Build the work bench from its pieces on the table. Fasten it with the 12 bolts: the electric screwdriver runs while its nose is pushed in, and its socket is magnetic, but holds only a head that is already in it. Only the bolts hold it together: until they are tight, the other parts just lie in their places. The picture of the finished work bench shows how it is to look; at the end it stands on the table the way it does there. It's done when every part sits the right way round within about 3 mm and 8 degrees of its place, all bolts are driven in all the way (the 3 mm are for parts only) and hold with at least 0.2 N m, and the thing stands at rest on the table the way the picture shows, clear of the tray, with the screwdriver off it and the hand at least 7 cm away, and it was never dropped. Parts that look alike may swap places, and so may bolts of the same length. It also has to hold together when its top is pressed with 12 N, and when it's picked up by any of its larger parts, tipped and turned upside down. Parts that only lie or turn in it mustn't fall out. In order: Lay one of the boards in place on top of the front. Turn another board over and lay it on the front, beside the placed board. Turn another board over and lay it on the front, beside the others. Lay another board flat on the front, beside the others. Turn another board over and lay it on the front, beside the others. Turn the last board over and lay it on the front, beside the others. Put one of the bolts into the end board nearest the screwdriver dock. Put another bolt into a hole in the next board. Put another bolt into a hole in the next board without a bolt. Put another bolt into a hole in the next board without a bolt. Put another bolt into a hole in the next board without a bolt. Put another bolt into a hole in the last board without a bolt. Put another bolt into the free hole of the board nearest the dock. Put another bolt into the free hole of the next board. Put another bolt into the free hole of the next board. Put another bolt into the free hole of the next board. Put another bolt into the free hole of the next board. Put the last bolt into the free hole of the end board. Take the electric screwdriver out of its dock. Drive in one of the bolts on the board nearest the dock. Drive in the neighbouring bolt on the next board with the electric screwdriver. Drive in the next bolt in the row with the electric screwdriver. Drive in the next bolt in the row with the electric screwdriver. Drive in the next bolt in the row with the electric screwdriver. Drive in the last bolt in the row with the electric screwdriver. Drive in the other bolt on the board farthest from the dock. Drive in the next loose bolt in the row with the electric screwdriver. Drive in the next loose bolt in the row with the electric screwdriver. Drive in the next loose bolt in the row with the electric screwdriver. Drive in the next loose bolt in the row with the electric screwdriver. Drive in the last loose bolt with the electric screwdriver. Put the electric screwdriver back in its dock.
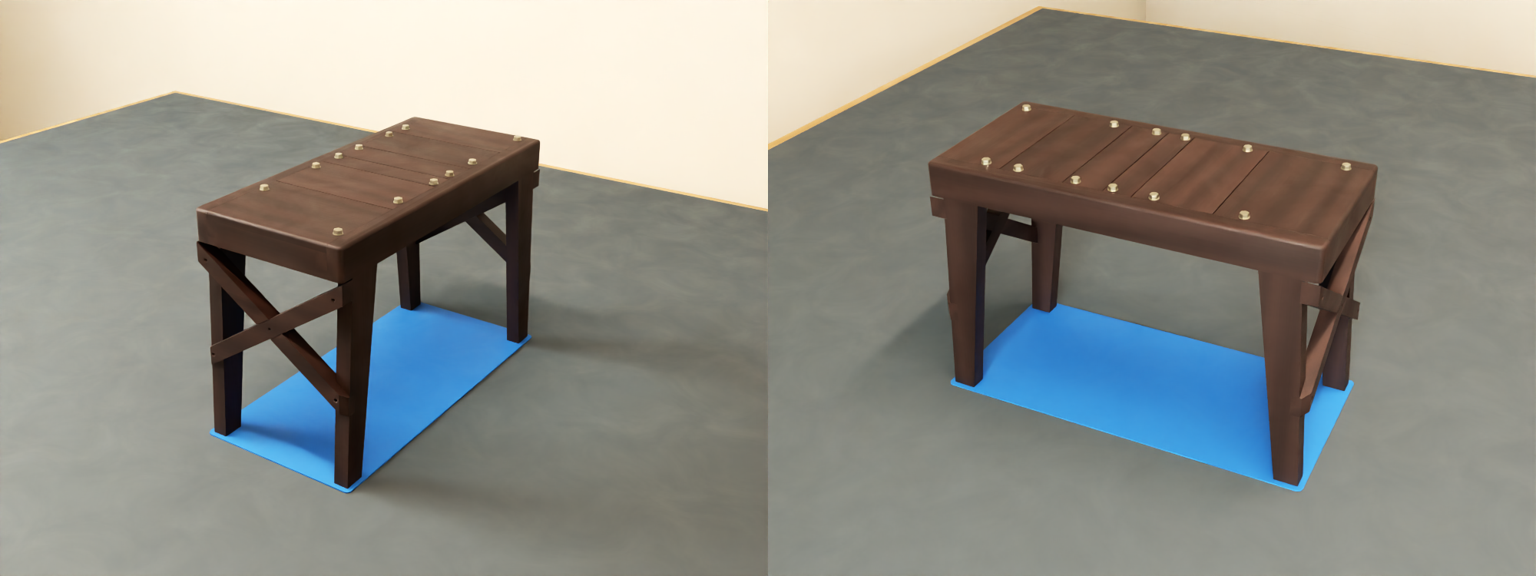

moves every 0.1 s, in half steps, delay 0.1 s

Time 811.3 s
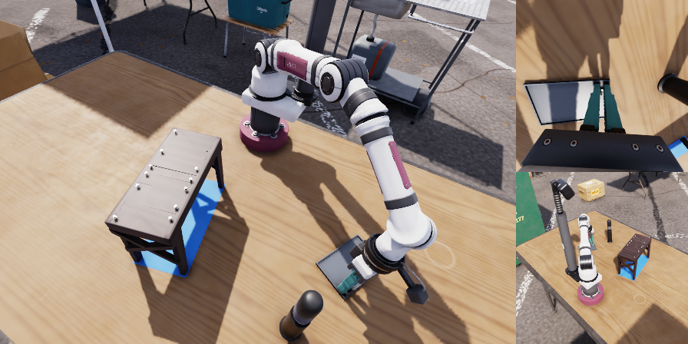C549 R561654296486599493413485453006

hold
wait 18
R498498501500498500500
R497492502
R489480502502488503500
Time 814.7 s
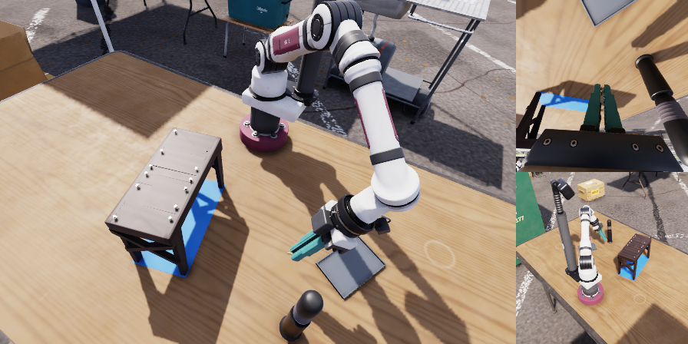C549 R527629306454589498506500400006

R441460534538450522500
R445462536540452521500
R443464537542454522500
R445464541544454521500
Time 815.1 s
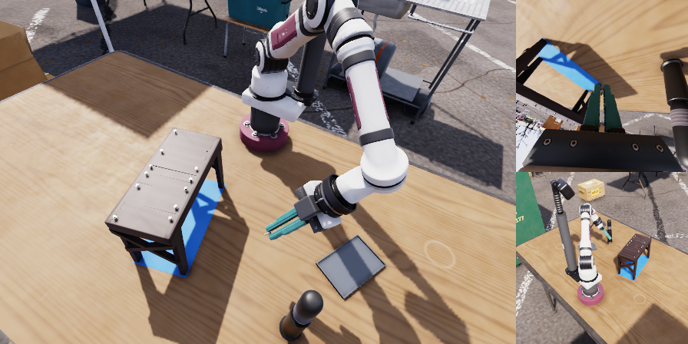C549 R512619314440580501544534417006

R448464541548454519500
R452466541550456520500
R454468540550456520500
R457470541552458519500
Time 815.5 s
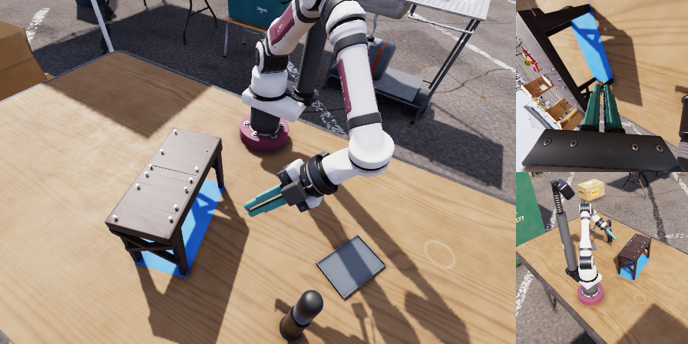C549 R503612322430571504559562448006

R459470542554460518500
R462470542554462518500
R463472544557462518500
R467474539557464518500
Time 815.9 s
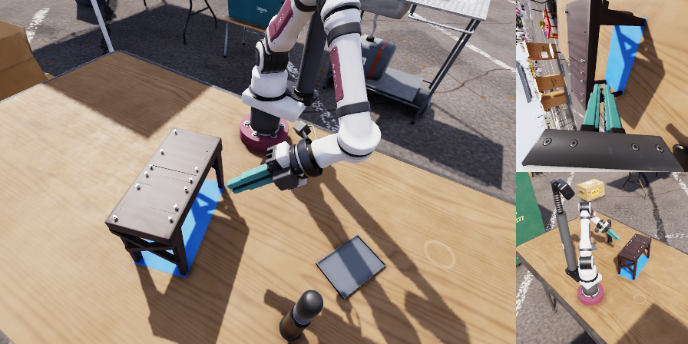C549 R493605332419558505558581502006

R471476537554468518500
R473478537555470515500
R474478538557470516500
R476480539560472516500
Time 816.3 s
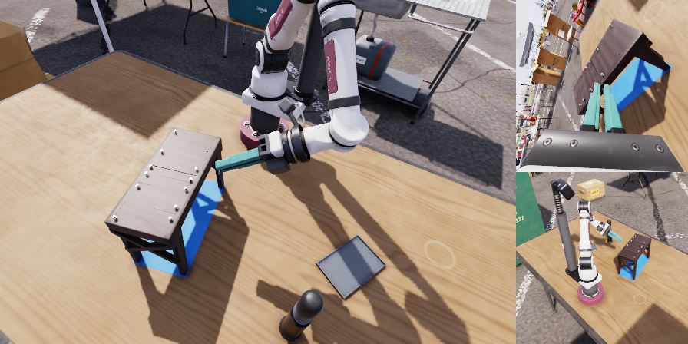C549 R486600340411546505542576549006

R478484538560472516500
R481488536560474516500
R484492537561474518500
R485496534561476518500
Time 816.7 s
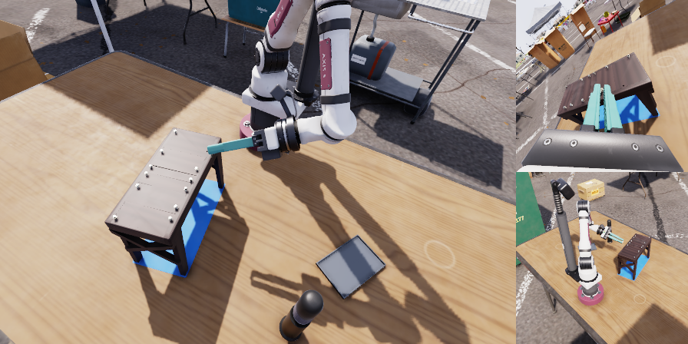C549 R482597347406535503523553582006

R486500529563478517500
R489506525555482515500
R492512518544486512500
R495518512530492508500
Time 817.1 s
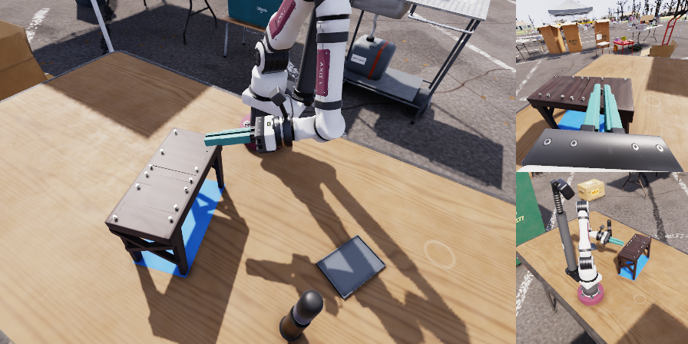C549 R479597354402520499500509600006

R498522508516496504500
R499522503507498500500
R500518500
R500510500500500500500
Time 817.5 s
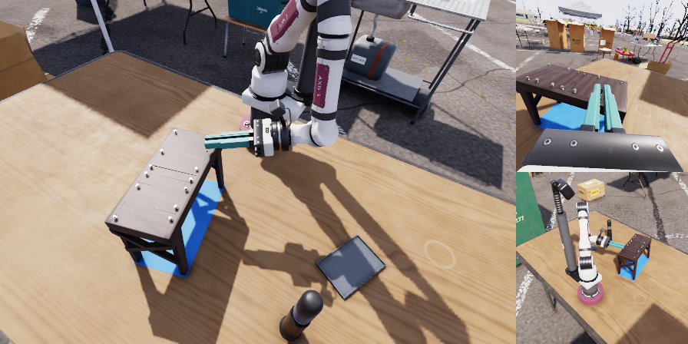C549 R478602356402517498497497600006

hold
hold
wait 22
R502502499
R502504499497500499500
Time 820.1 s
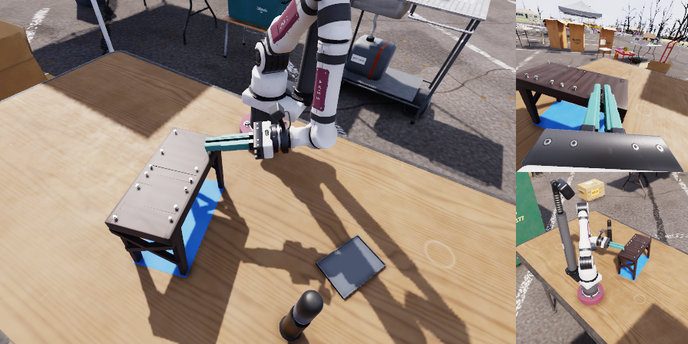C549 R478603356402517498497497600006

R501504502
R501504502497502499500
hold
R498502501
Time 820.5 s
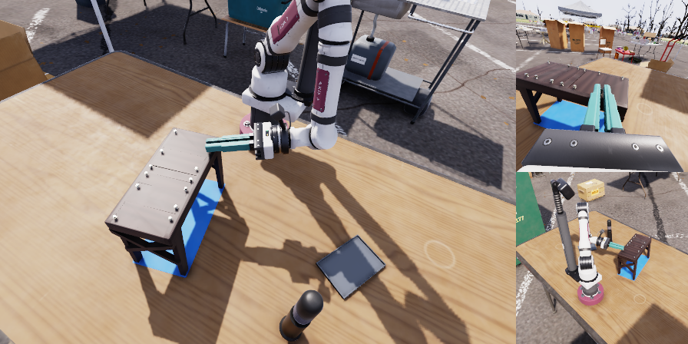C549 R479603356402517498498499600006

R497504502
hold
R497502499
R499502498
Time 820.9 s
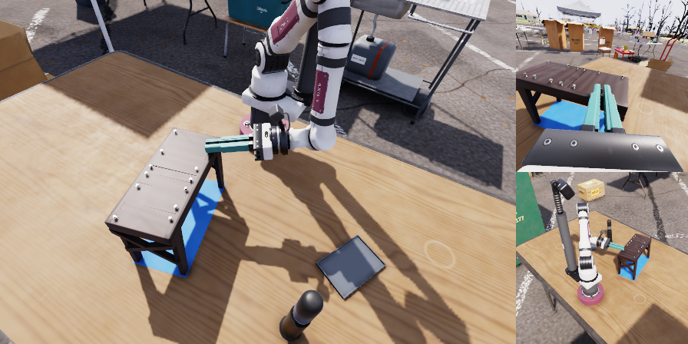C549 R478604356402518498498499600006

R500504500
hold
R500502500
R500502500
